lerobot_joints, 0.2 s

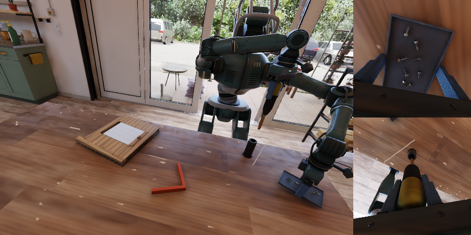R joints 112 -2 -82 73 -71 103 38, 412 83 339, 0 0 -100, 65 -76 0, 36. L joints 89 34 -111 65 -81 69 89, 573 263 32, 0 -1 -100, 86 -52 1, 96. Torso joints 339. Base. Camera 1102 -194 563, -85 -14 -51, -21 97 8
{"right_j1.pos": 112.2, "right_j2.pos": -2.0, "right_j3.pos": -81.9, "right_j4.pos": 72.8, "right_j5.pos": -70.6, "right_j6.pos": 102.9, "right_j7.pos": 38.2, "right_grip.pos": 32, "left_j1.pos": 88.9, "left_j2.pos": 34.1, "left_j3.pos": -111.4, "left_j4.pos": 65.5, "left_j5.pos": -81.1, "left_j6.pos": 69.4, "left_j7.pos": 88.7, "left_grip.pos": 87, "t1.pos": 339.1, "forward.pos": 0.0, "left.pos": 0.0, "turn_left.pos": 0.0}

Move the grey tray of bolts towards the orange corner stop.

{"right_j1.pos": 112.3, "right_j2.pos": -1.9, "right_j3.pos": -81.8, "right_j4.pos": 73.0, "right_j5.pos": -70.5, "right_j6.pos": 102.9, "right_j7.pos": 38.4, "right_grip.pos": 0, "left_j1.pos": 92.2, "left_j2.pos": 35.2, "left_j3.pos": -110.5, "left_j4.pos": 67.5, "left_j5.pos": -80.4, "left_j6.pos": 72.7, "left_j7.pos": 89.4, "left_grip.pos": 78, "t1.pos": 340.2, "forward.pos": 0.0, "left.pos": -0.2, "turn_left.pos": 0.0}
